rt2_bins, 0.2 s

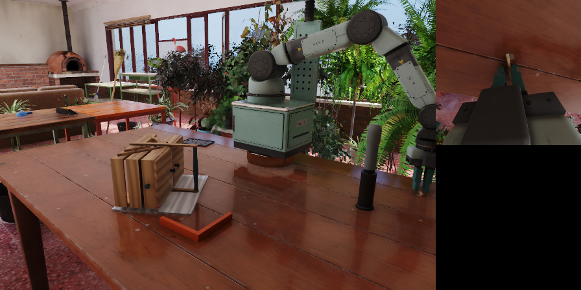R -45 527 779, 0 0 -100, 45 -89 0, 16. Camera 1039 683 1165, -70 -66 -27, -68 73 -1

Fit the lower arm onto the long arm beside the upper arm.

0 126 131 128 128 128 128 210
